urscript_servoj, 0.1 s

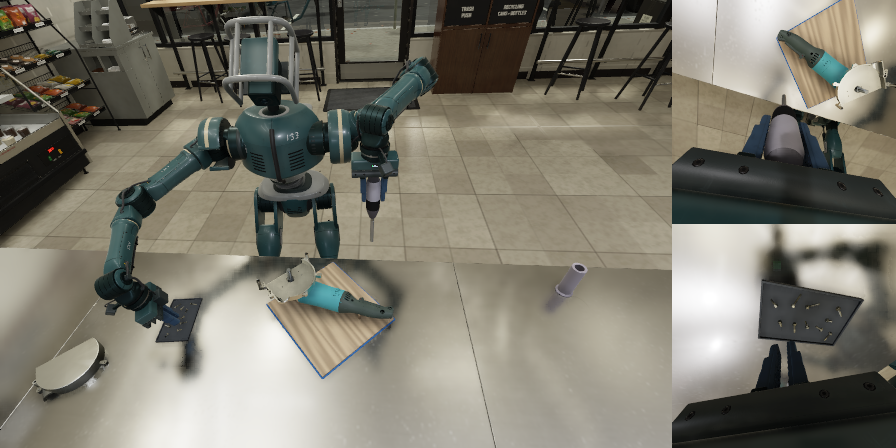R joints 76 42 -79 59 -82 88 82, 555 -296 824, -12 28 -95, -92 -40 0, 10. L joints -19 135 34 102 -47 88 30, 401 289 1107, 0 -1 -100, -4 -100 1, 38. Torso joints 328. Base. Camera 1075 204 1618, -75 -2 -67, 2 100 -6
servoj([1.3257, 0.7272, -1.3810, 1.0237, -1.4275, 1.5342, 1.4271]) # right
rq_move(231) # right
servoj([-0.3329, 2.3572, 0.6002, 1.7826, -0.8239, 1.5340, 0.5290]) # left
rq_move(168) # left
set_torso([0.328])
set_base([0.000, 0.000, 0.0000])

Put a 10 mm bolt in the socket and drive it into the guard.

servoj([1.2860, 0.6995, -1.3763, 0.9567, -1.4111, 1.5050, 1.4012]) # right
servoj([-0.3315, 2.3574, 0.6010, 1.7810, -0.8226, 1.5366, 0.5286]) # left
rq_move(255) # left
set_base([0.000, 0.000, -0.0001])
